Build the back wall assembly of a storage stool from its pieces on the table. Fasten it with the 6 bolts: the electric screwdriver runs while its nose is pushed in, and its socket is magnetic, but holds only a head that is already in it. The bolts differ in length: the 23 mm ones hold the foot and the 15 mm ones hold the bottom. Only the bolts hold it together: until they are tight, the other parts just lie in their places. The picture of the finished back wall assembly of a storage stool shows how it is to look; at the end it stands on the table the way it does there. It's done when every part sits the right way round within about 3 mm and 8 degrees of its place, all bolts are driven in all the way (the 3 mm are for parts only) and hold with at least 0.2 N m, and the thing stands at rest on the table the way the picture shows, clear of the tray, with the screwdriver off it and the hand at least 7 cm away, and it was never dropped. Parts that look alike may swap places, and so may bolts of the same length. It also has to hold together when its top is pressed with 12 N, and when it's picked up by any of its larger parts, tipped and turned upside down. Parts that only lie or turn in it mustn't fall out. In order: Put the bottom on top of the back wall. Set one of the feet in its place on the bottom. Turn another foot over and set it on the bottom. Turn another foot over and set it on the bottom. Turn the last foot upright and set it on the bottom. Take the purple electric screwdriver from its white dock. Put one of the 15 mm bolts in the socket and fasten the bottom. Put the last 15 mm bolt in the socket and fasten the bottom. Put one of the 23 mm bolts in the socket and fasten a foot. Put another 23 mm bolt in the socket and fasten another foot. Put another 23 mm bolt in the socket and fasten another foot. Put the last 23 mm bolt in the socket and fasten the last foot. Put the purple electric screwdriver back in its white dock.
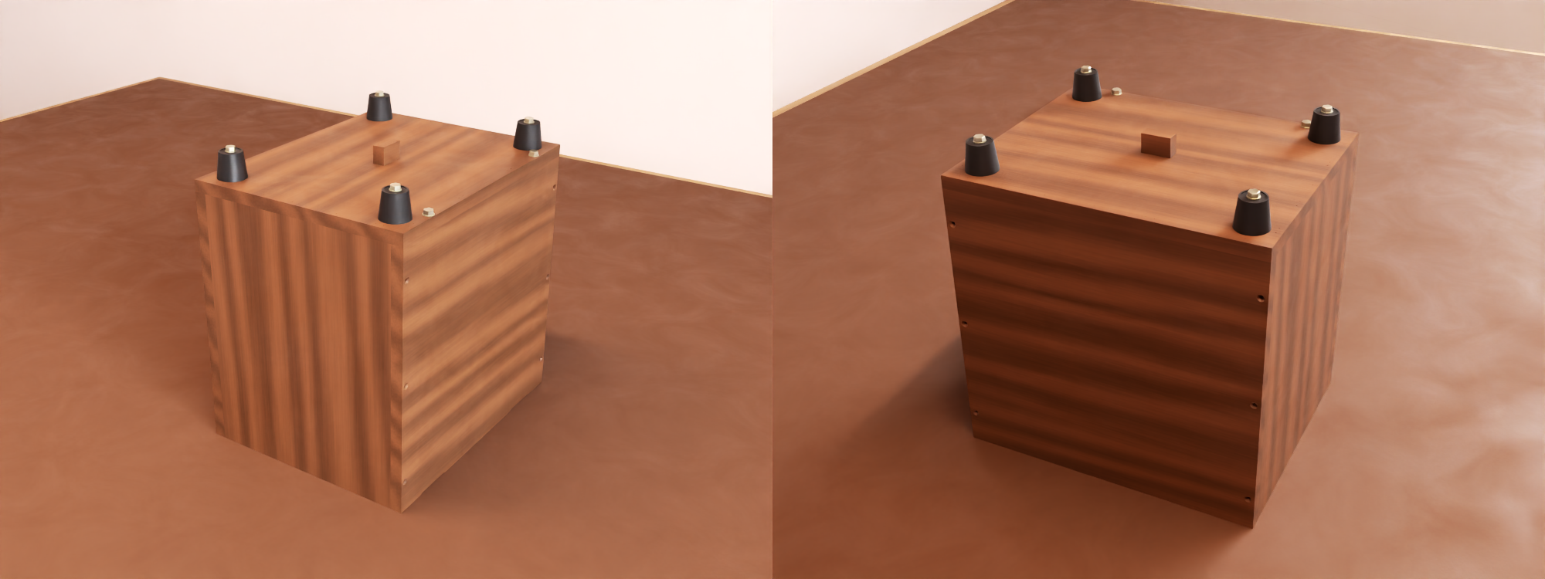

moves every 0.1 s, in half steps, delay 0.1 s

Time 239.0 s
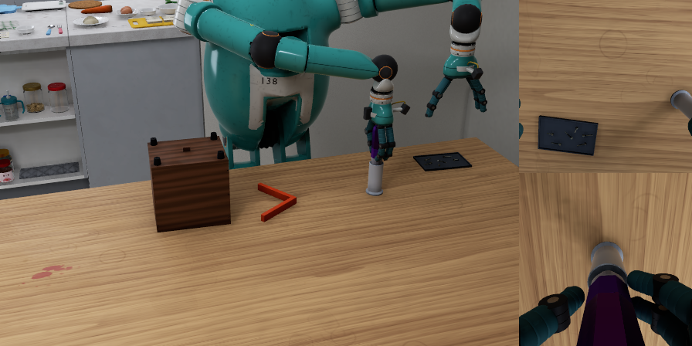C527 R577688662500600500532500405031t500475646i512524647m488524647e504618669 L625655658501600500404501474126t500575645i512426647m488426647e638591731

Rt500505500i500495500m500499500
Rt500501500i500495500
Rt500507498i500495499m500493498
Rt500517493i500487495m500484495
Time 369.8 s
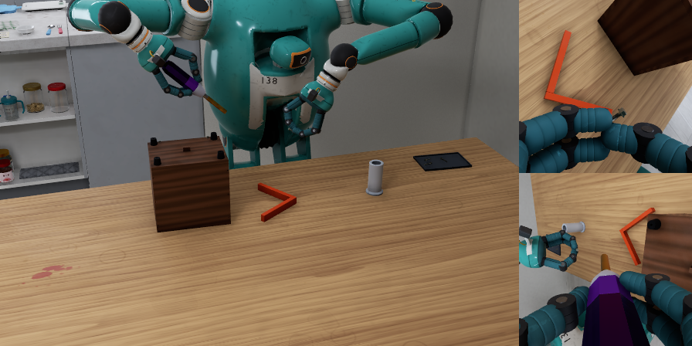C527 R457627629567572519432569476021t500482645i512519646m488521646e385597684 L517669654444581485424456547000t500506628i512496630m488496630e617608699

L409474455496500512500t500498499i500502499m500502499e434504454
L411474455496498512500t500497499m500503499
L421478461496498512500t500497498i500503499
L434482467496498512500
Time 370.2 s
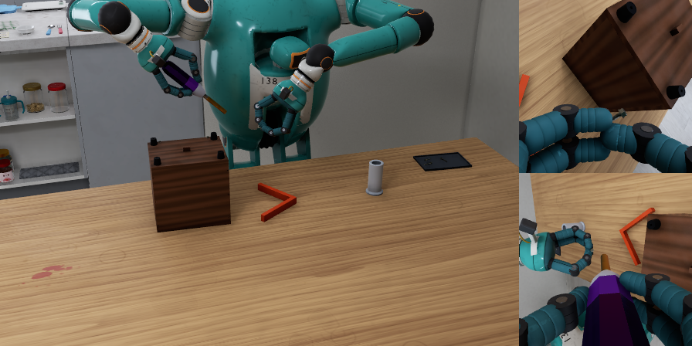C527 R457627629567572519432569476021t500482645i512519646m488521646e385597684 L497664644437575483428450548000t500505628i512496630m488497630e602610689

L451486475499498510500t500497498
L468492481499500508500
L483496490497500504500
Lt500496498
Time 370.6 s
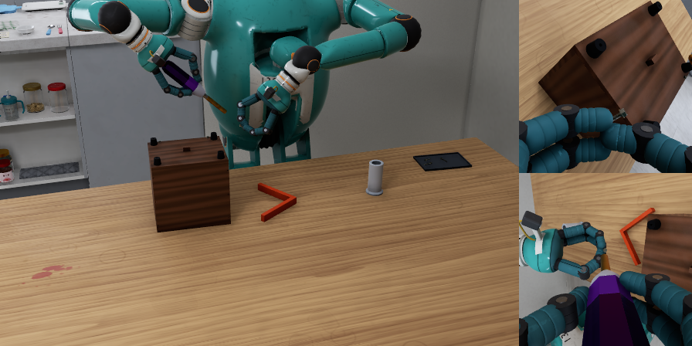C527 R457627629567572518432569476021t500482645i512519646m488521646e385597684 L487661639432571482431446548000t500505628i512496630m488497630e593613685

hold
hold
hold
hold
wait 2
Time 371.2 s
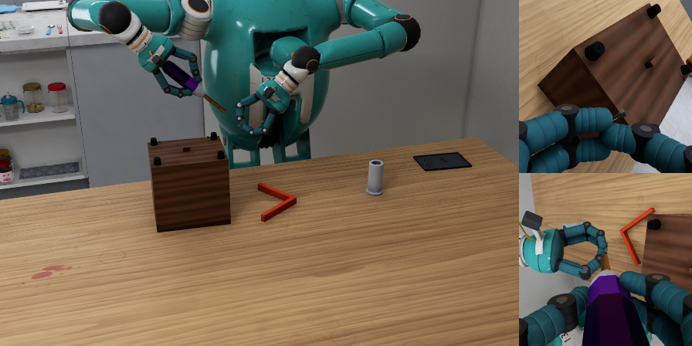C527 R457627629567572519432569476021t500482645i512519646m488521646e385597684 L487661639432571481431446548000t500505629i512496630m488497630e593613685

hold
hold
hold
hold
hold
hold
hold
hold
hold
Ri500479491
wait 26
R505504505494496499500
R513512510488492498500
R522522517480486499500
R528528520474482498500
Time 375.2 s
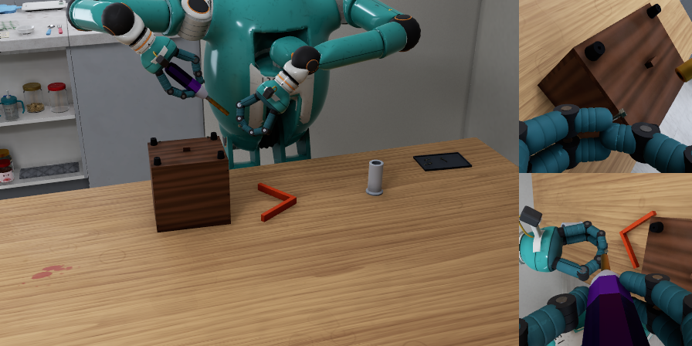C527 R460630631566573516434567466021t500482645i512519646m488521646e384597685 L487661639432571481431446548000t500505629i512496630m488497630e593613685

R524526517478486499500
R517518508486492500500
R510508503494496499500
hold
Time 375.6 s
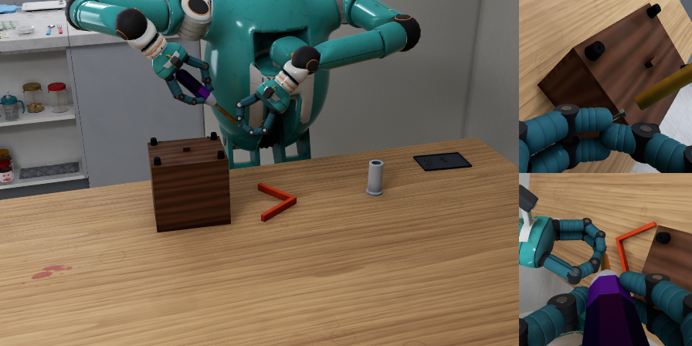C527 R464634633565575512437563454021t500482645i512519646m488521646e383597687 L487661639432571481431446548000t500505629i512496630m488497630e593613685

hold
hold
hold
hold
R500500500
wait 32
R500500500
R502504500
